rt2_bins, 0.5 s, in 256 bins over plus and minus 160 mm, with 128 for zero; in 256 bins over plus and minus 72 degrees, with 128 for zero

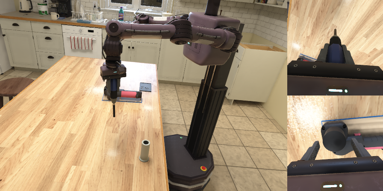R 589 -233 122, 1 0 -100, -96 28 -1, 84. L 658 193 272, -3 -6 -100, 100 8 -4, 32. Base. Camera 833 1038 725, -32 -81 -48, -94 32 9

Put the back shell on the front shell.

0 128 128 141 128 128 128 61 128 128 128 128 128 128 255 128 128 128
